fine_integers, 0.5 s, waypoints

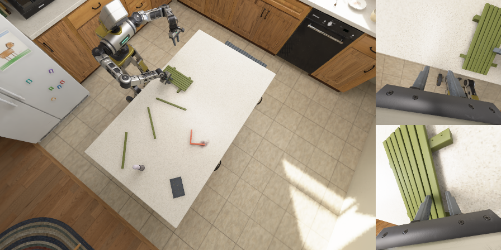R 498 43 41, 19 39 -90, -5 -91 -40, 35. L 384 329 211, 17 0 -99, 0 -100 0, 44. Base. Camera 1067 -610 1364, -13 27 -95, 84 54 4
49811,4348,4116,-27185,1182,-2456,3515,38380,32897,21122,31295,28,2701,4360,0,0,0

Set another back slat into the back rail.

48280,3953,7616,-29100,1086,-4428,5960,38392,32954,21067,31295,30,2705,4360,0,0,1
